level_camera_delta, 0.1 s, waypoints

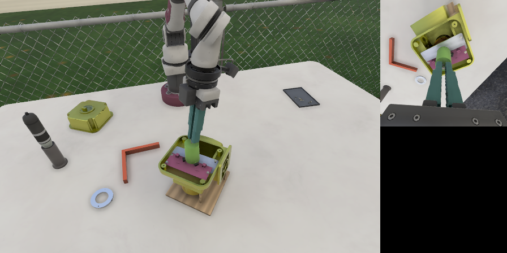R -4 348 368, -14 99 -7, 51 1 -86, 6. Camera 561, -2 65 76, 100 4 0

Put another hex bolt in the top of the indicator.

R500501500500500500494
